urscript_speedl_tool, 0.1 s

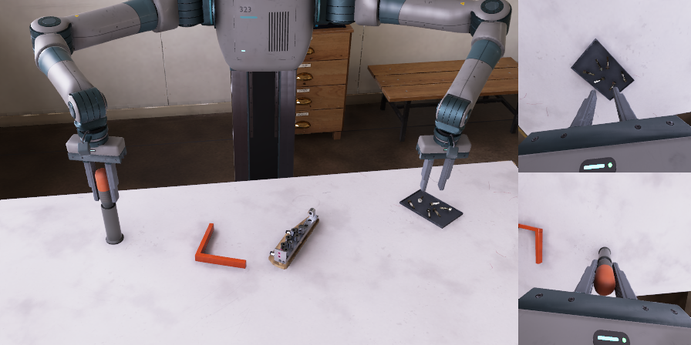R -393 887 1179, 1 100 1, -99 0 14, 35. L 483 971 1332, -1 99 14, -100 0 -5, 40. Base. Camera 1032, 0 57 82, 100 1 0

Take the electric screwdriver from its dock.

speedl(in_tool([0.000, -0.004, -0.128, 0.00, 0.00, 0.00]), a=5) # right
rq_move(205) # right
speedl(in_tool([0.000, 0.000, 0.000, 0.00, 0.00, 0.00]), a=5) # left
rq_move(176) # left
set_base([0.000, 0.000, 0.00])
